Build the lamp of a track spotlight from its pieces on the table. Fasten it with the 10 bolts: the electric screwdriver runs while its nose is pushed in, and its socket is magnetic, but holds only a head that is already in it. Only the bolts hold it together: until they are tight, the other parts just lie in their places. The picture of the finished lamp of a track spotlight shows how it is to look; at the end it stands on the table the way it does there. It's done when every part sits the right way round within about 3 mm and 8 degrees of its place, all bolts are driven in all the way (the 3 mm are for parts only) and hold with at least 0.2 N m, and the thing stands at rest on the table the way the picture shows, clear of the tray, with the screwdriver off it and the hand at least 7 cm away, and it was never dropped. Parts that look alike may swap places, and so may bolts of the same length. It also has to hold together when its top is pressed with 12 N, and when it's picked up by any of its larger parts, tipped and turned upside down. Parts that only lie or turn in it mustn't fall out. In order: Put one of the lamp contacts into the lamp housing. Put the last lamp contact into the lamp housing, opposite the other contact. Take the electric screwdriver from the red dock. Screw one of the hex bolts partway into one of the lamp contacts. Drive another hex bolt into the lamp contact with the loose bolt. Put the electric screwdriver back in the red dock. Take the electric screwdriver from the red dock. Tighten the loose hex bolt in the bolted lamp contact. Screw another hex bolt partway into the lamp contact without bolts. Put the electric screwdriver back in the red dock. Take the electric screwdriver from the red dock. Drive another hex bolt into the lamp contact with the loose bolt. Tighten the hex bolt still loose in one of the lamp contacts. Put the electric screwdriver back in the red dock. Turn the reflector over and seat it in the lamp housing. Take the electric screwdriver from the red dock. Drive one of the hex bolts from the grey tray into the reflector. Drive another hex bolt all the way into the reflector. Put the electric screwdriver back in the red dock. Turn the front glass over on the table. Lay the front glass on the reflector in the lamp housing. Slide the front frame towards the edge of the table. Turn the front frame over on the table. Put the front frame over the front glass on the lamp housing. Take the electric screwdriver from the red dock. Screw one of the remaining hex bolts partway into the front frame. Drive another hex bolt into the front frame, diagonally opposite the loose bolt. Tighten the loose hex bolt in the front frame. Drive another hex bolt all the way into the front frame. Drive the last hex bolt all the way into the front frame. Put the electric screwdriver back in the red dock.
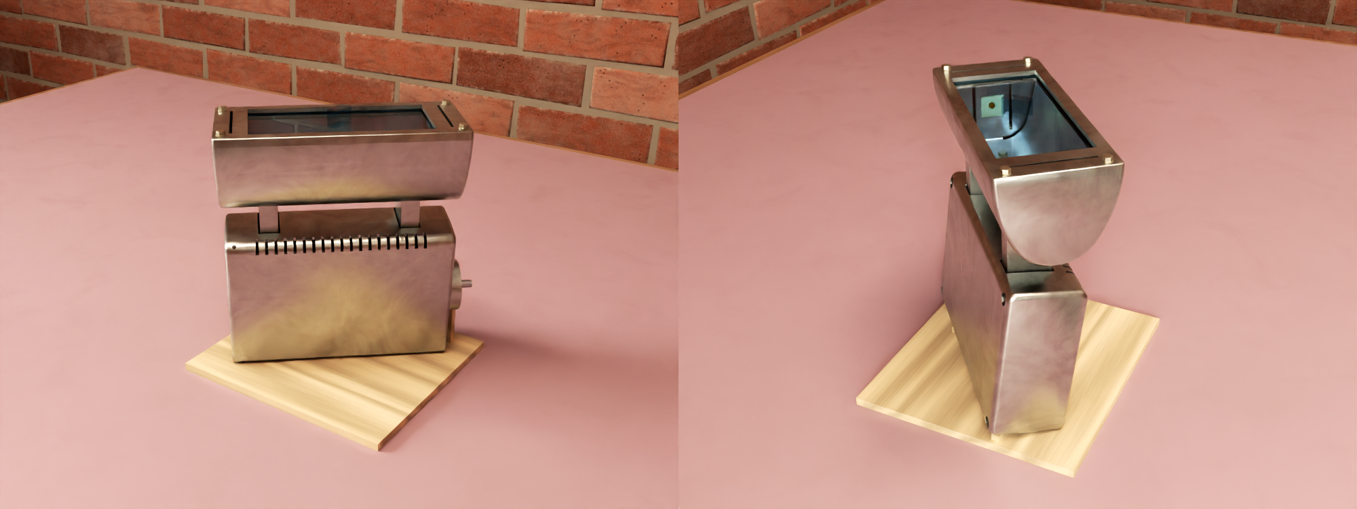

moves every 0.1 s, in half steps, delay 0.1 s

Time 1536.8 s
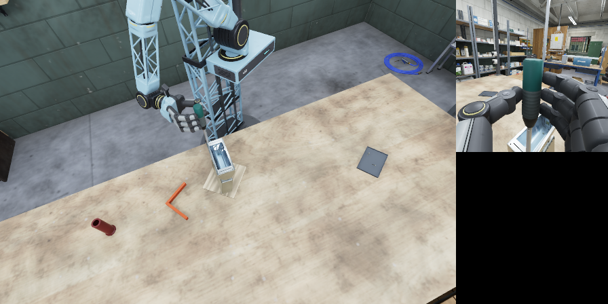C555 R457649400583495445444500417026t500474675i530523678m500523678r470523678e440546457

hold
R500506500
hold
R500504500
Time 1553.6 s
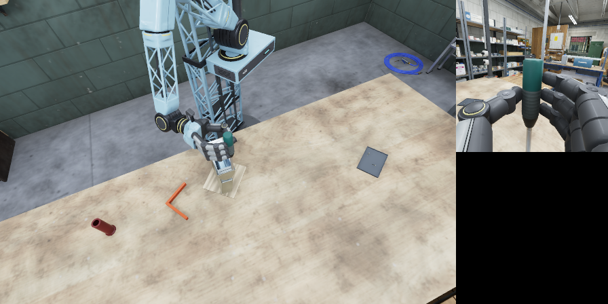C555 R483650365583495445444499417026t500475675i530524678m500523678r470523678e447549448

Ri500485495m500486495
Rt500520492i500484494
Rt500522491i500486495m500487495
hold
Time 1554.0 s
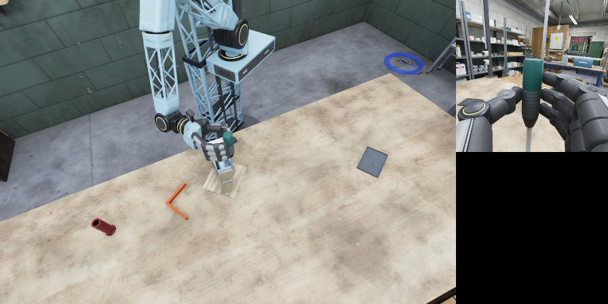C555 R483650365583495445444499417026t500474675i530523678m500523678r470523678e447549448

hold
hold
hold
R500506500
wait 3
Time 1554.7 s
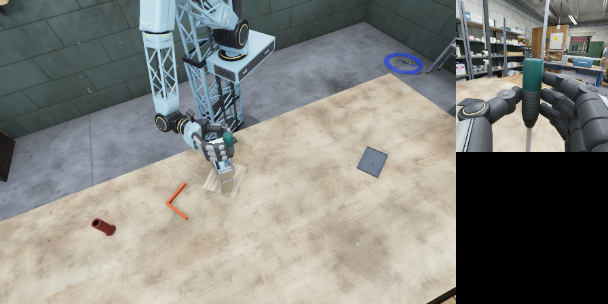C555 R483650365583495444444499417026t500474675i530523678m500523677r470522678e447549448

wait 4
Rr500487496
hold
Re487504504
hold
hold
hold
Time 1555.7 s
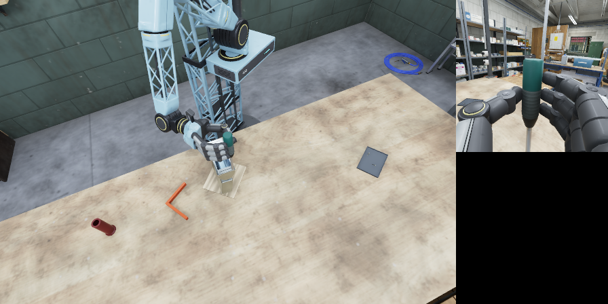C555 R483650365583494444444499417026t500474675i530523678m500523677r470522678e445549449

hold
hold
hold
hold
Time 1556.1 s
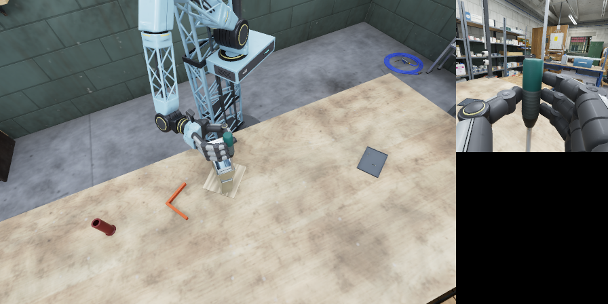C555 R483650365583494444444499417026t500474675i530523678m500523677r470522678e445549449

hold
hold
hold
hold
hold
hold
hold
hold
hold
hold
hold
hold
hold
hold
hold
hold
hold
hold
hold
hold
hold
hold
Rm500488496
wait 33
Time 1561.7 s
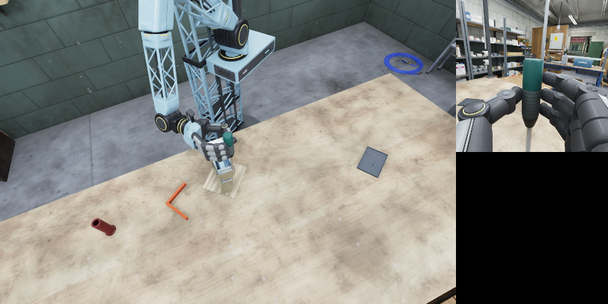C555 R483650365583494444444499417026t500474675i530523678m500523677r470522678e445549449

hold
Ri500486495
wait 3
R499502501
R499498501
R501496501
R501490501
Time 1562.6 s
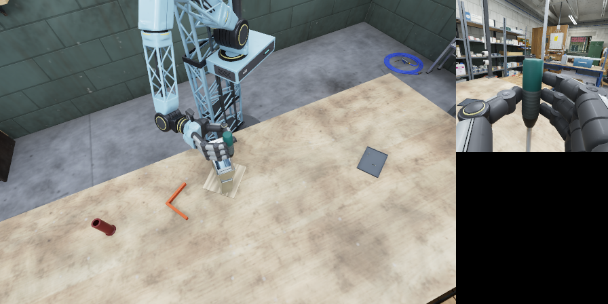C555 R483649365583495444444500417026t500474675i530523678m500523677r470523678e446549450

R500480500
R500466500
R503460500
R511462498501498501500
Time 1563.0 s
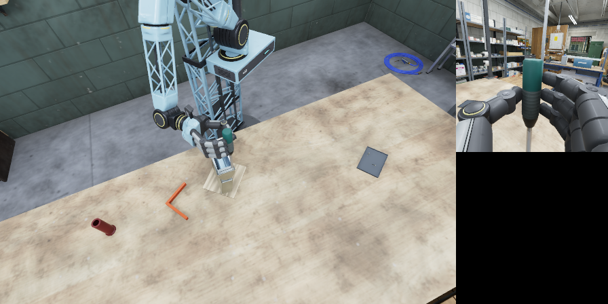C555 R483643365583495444444500417026t500474675i530523678m500523677r470523678e448545453

R524468494501496504500
R539478491500494508500
R551490488500494511500
R564504484501492513500
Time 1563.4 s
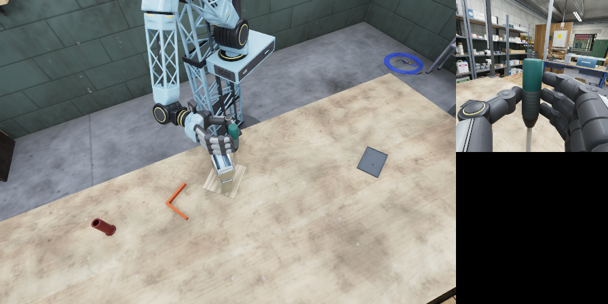C555 R491639363585500448448497415026t500474675i530523678m500523677r470523678e454540456

R578518482501490516500
R588530480502490517500
R593534482502490517500
R593534485501488518500
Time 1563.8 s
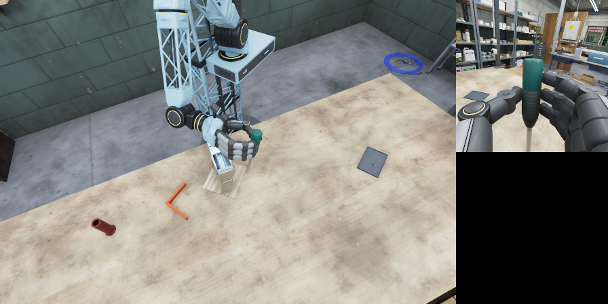C555 R510645359588511455455492411026t500474675i530523678m500523677r470523678e462540452

R592534488502488520500
R594534489502490520500
R597532492501490518500
R596532498501490518500
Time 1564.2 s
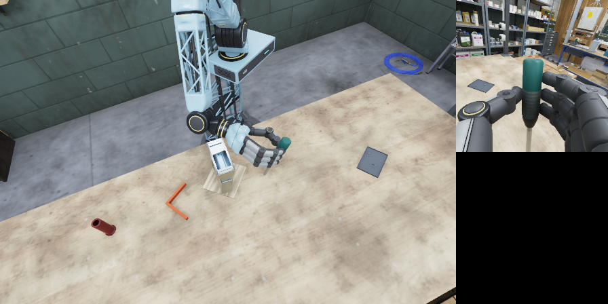C555 R530653357590523463465488407026t500474675i530523678m500523677r470523678e472541447

R596532501502488520500
R598532502502488520500
R599534503502490517500
R597534508502490517500
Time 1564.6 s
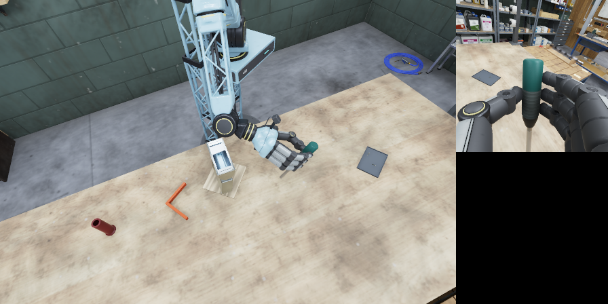C555 R552661357589536471475485404026t500474675i530523678m500523677r470523678e483542444

R594532510501490518500
R594532513501490518500
R597532516501490518500
R596532518501490518500
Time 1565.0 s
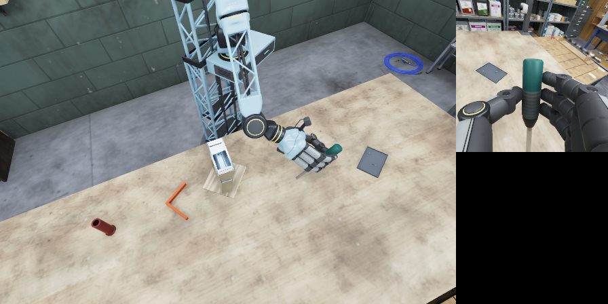C555 R573669360585548479485483403026t500474675i530523678m500523677r470523678e494544442

R596532520502490517500
R595530523502490517500
R594530525501490518500
R594530527499490517500
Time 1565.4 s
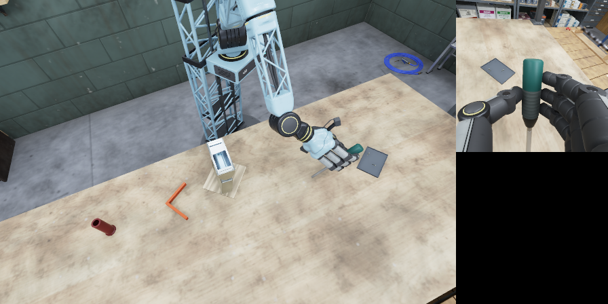C555 R593676365580559487496483401026t500474675i530523678m500523677r470523678e507546440

R592530532501490516500
R591530533501490516500
R591530536501490518500
R591530539501490518500
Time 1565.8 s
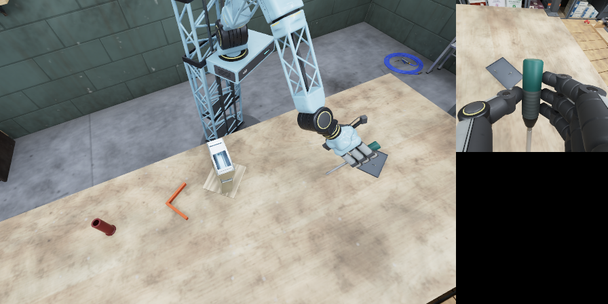C555 R613684372573568493506484401026t500474675i530523678m500523677r470523678e522550441

R589530540501490516500
R586528543501490516500
R588528544501490516500
R590528550499490517500e594522533
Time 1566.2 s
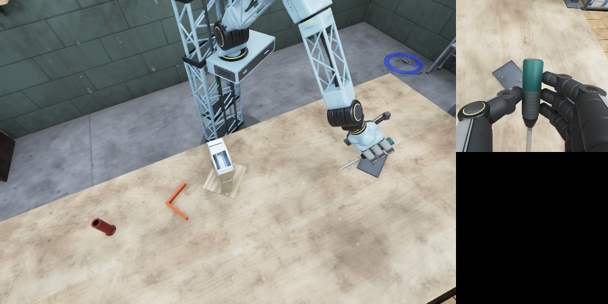C555 R633691381565576500515487402026t500474675i530523678m500523677r470523678e539555444

R587528550499492517500
R586528554501492516500
R583530554501490516500
R582530555501490516500
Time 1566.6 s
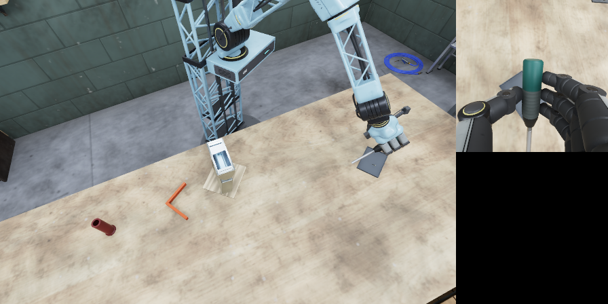C555 R651698392555583505524490403026t500474675i530523678m500523677r470523678e558561452

R583528560500490514500
R580530562500490514500
R577530562501490516500e583544557
R574530562501492516500
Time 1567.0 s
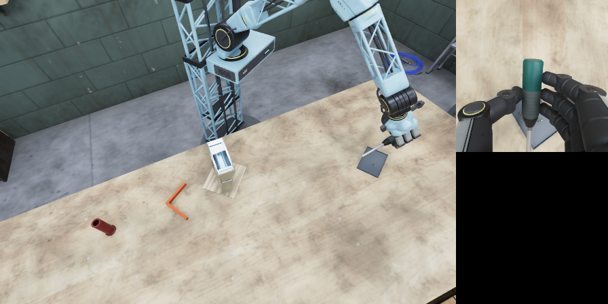C555 R669705405544589510532494406026t500474675i530523678m500523677r470523678e576569462

R571530562500492514500
R562532555498492513500
R549534547500494511500
R537534537500494508500
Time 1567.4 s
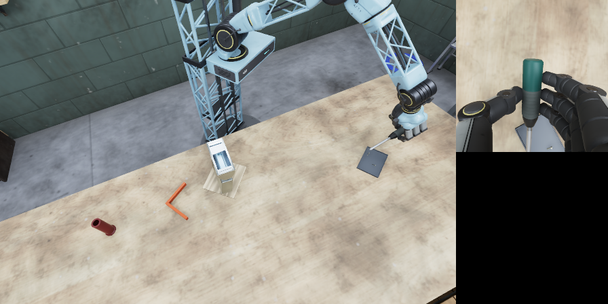C555 R682713417534593512538498407026t500474675i530523678m500523677r470523678e589580471

R525532526500496506500
R511530515500498503500
R504524507
R497518500
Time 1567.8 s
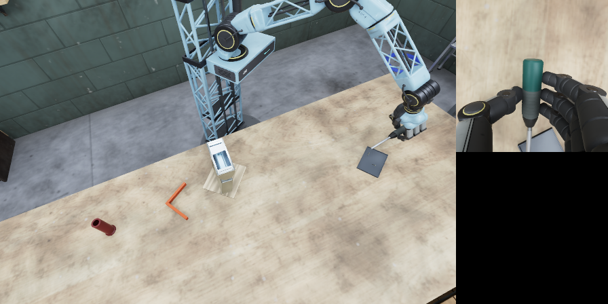C555 R686719421532594513540499408026t500474675i530523678m500523677r470523678e593586473

R496512498
R497506500
hold
hold
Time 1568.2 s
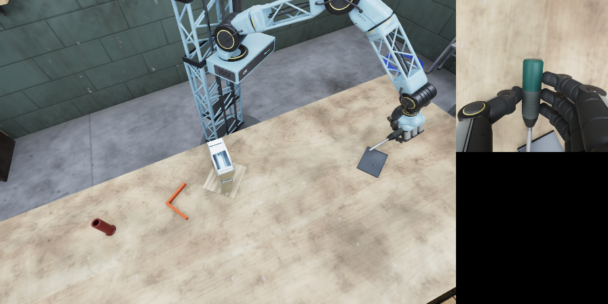C555 R685721421532594513540499408026t500474675i530523678m500523677r470523678e593587472

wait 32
Rr500486495
hold
hold
hold
hold
hold
hold
hold
hold
hold
hold
hold
hold
hold
hold
hold
hold
hold
hold
hold
hold
R497498500501500501500
R494498497
R492500494500502503500
R488502492
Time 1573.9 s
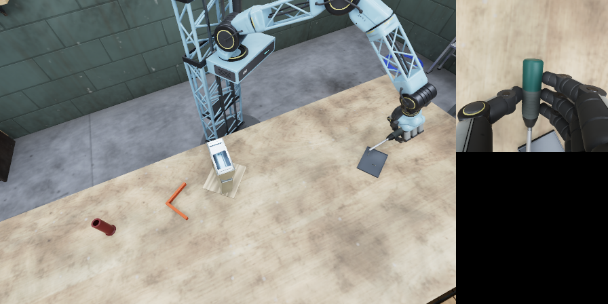C555 R684722421531594513540500408026t500474675i530523678m500523677r470523678e593587472

R489506494
R492508491
R497508491500502500500
R502504493
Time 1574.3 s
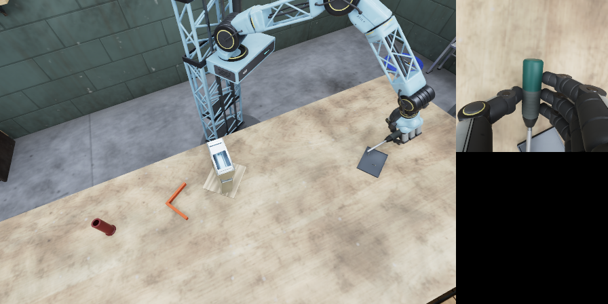C555 R683723419531594513539500408026t500474675i530523678m500523677r470523678e593588470

R505502490
R506500489
R505500490
R503498492500500500500
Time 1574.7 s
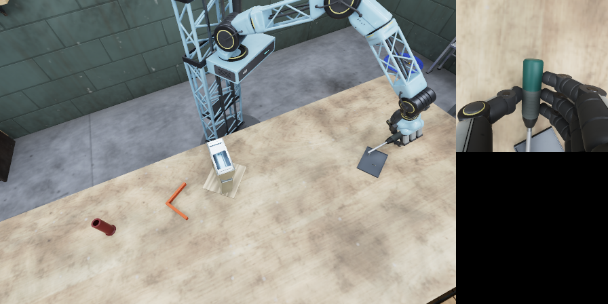C555 R684724417530594513538500408026t500474675i530523678m500523677r470522678e593590470

R502496493
R503496494
R503494497
R503492500
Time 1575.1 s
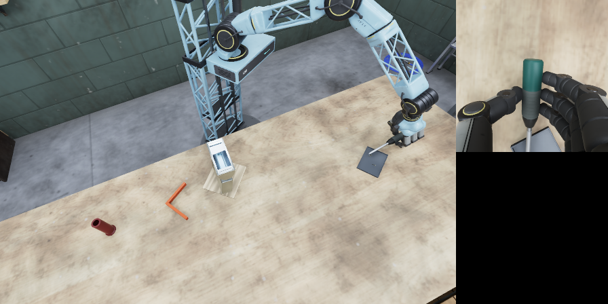C555 R684724416530594513538500408026t500474675i530523678m500523677r470522678e593591469

R504488502
R511486500500502500500
R520486495500506500500
R527492485500510500500
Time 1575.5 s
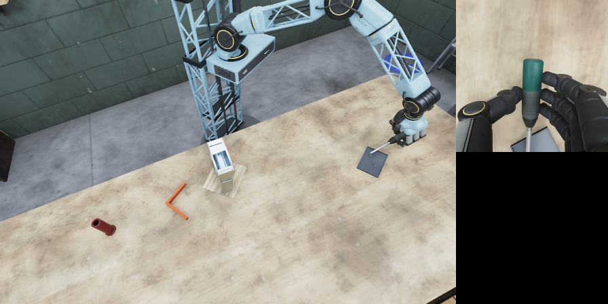C555 R686722416531594512537500407026t500474675i530523678m500523677r470522678e594591470

R529496481500512500500
R523498484500510500500
R515498489500508500500
R504498493
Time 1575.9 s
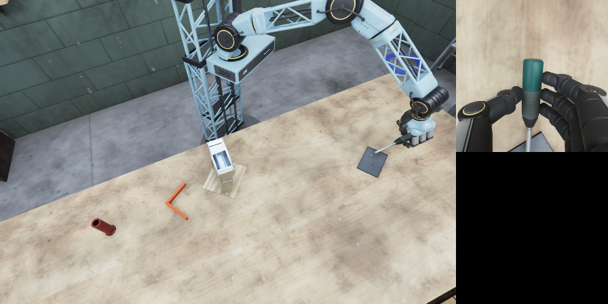C555 R692721412531594510530501405026t500474675i530523678m500523677r470522678e596596470

hold
hold
hold
hold
hold
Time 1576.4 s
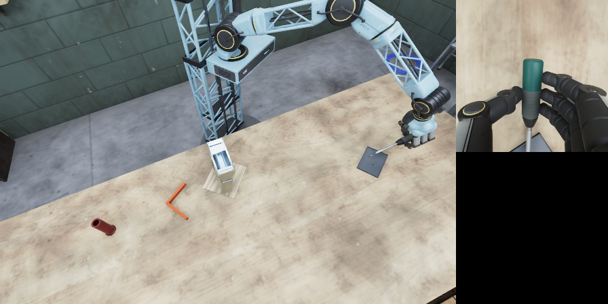C555 R692721412531594510529501404026t500474675i530523678m500523677r470522678e596596470

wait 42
R496498493499504499500
R493498484499510499500t500523491
R489500480500512497500e500498500
R487504480500512497500
R485506484500508497500
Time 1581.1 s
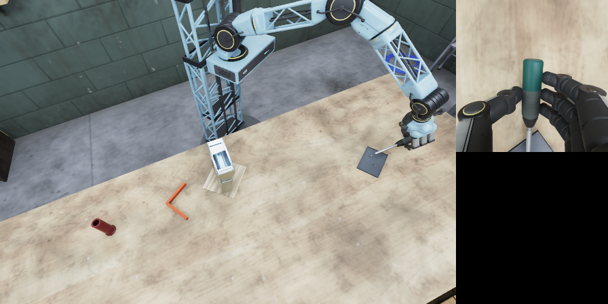C555 R691722408534594508522500403026t500474675i530523678m500523677r470522678e596595470

R485502490500504500500
R482502495
R480500499
R476498495500502500500
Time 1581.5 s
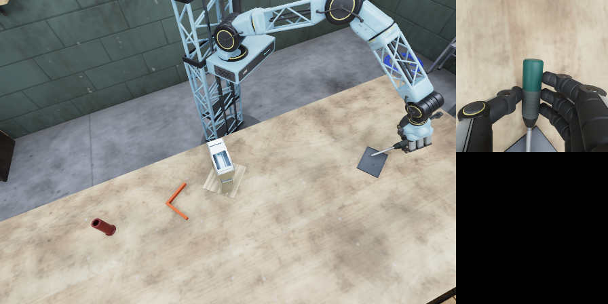C555 R687723407534594507519500402026t500474675i530523678m500523677r470522678e594594469

R473496489500504500500
R477498481500510500500
R484498474500518500500
R488498487500510500500
